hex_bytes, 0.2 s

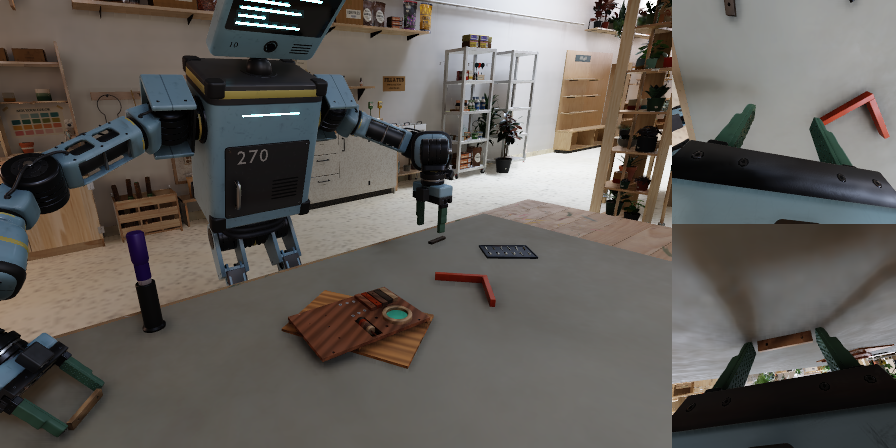R -436 456 490, 71 71 -2, 3 0 100, 81. L 261 350 1032, 0 100 0, 49 0 -87, 74. Base. Camera 472, -1 31 95, 100 3 0

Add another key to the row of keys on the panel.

800800800800800800739800800800800800800534800800800
